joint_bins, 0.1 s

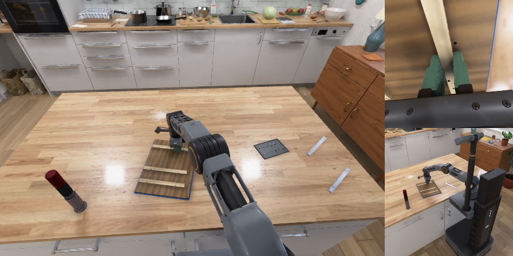R joints -18 72 45 -1 62 -61, 656 190 22, 1 0 -100, 98 -20 1, 16. Torso joints 469. Base. Camera 23 161 743, 73 -5 -68, -7 -100 0

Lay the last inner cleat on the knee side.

128 129 127 128 128 128 24 128 128 128 128
